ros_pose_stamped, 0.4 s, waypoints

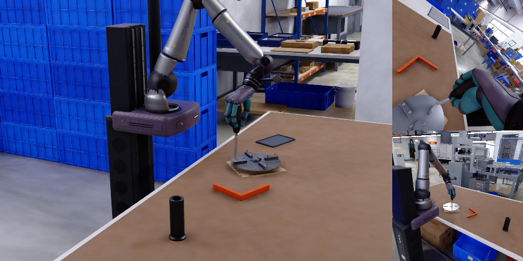R 388 -43 176, -5 -10 -99, -44 -89 11, 19, tips 16 31 123, 24 63 124, 7 67 124, -10 43 56, -22 42 50. Base. Camera 1046 -1686 682, -43 86 -29, 90 44 -1
pose: {position: {x: 0.3880, y: -0.0428, z: 0.1759}, orientation: {x: 0.973, y: -0.225, z: -0.012, w: 0.055}}
gripper: {position: 0.0195}
thumb: {thumb_x: 0.0156, thumb_y: 0.0306, thumb_z: 0.1235}
index: {index_x: 0.0237, index_y: 0.0632, index_z: 0.1242}
middle: {middle_x: 0.0066, middle_y: 0.0669, middle_z: 0.1243}
ring: {ring_x: -0.0099, ring_y: 0.0428, ring_z: 0.0556}
little: {little_x: -0.0218, little_y: 0.0421, little_z: 0.0504}
base: {forward: 0.0000, left: 0.0000, turn_left: 0.000}

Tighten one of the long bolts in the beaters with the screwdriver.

pose: {position: {x: 0.3866, y: -0.0447, z: 0.1879}, orientation: {x: 0.973, y: -0.225, z: -0.011, w: 0.056}}
gripper: {position: 0.0049}
thumb: {thumb_x: 0.0182, thumb_y: 0.0576, thumb_z: 0.1125}
index: {index_x: 0.0215, index_y: 0.0527, index_z: 0.1208}
middle: {middle_x: 0.0050, middle_y: 0.0508, middle_z: 0.1173}
ring: {ring_x: -0.0102, ring_y: 0.0424, ring_z: 0.0561}
little: {little_x: -0.0213, little_y: 0.0421, little_z: 0.0503}
